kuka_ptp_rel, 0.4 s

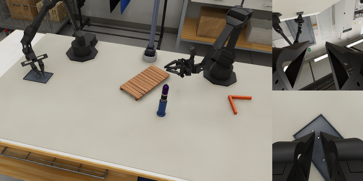R joints -44 12 125 44 57 -126, 367 -599 26, 35 47 -81, 80 -60 0, 11. L joints 35 0 141 138 59 10, 333 134 196, 34 -94 1, 91 33 26, 36. Camera 1261 138 887, -72 -12 -69, -21 98 4

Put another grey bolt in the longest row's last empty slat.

R: PTP_REL {A1 -0.29, A2 0.21, A3 1.93, A4 2.53, A5 -2.68, A6 -0.65}
